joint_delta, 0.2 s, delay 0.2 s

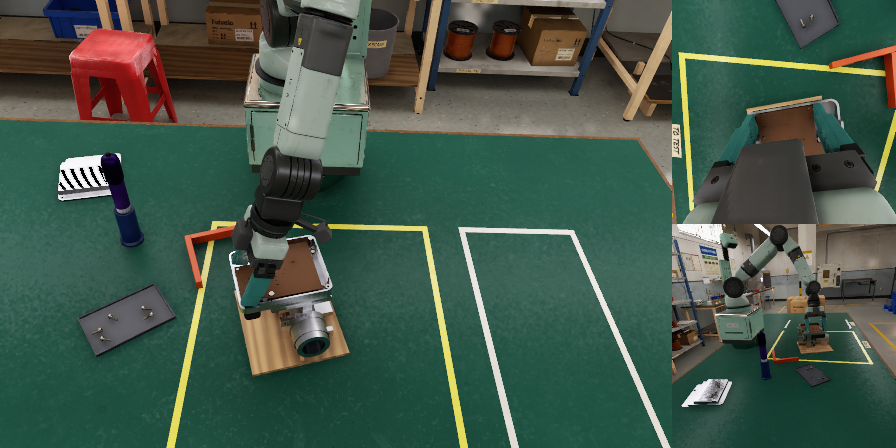R joints -18 45 -21 111 -14 22 90, 473 -92 138, 9 -34 -94, -96 -27 0, 81. Camera 1090 14 869, -72 4 -70, 1 100 5

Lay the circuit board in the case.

R499501499501500498501513
